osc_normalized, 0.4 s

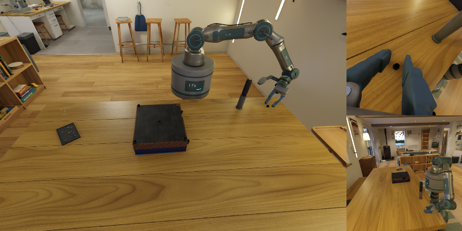R 347 501 794, 41 -59 -69, -76 -64 9, 32. Base. Camera 1202 -250 1467, -74 7 -67, 7 100 2

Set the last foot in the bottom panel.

[-0.004, -0.004, 0.029, 0.278, 0.321, -0.010, 0.28, 0.000, 0.000, 0.000]
